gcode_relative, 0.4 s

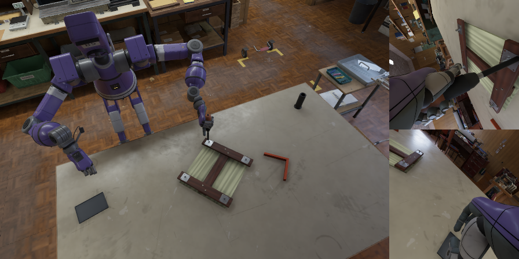R 556 -206 172, 0 -1 -100, 94 35 0, 5, tips 17 33 106, 18 62 107, 7 44 75, -10 40 66. L 567 442 176, 66 67 -34, -69 72 8, 0, tips 65 -96 79, 21 -30 70, 5 -26 63, -11 -25 55. Base. Camera 1227 100 1119, -58 19 -79, 37 93 -5

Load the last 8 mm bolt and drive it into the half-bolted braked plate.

T1 G91 G1 X0.0 Y0.0 Z0.0 A0.0 B0.0 C0.0 S4.8
T2 G91 G1 X-0.2 Y-0.4 Z1.6
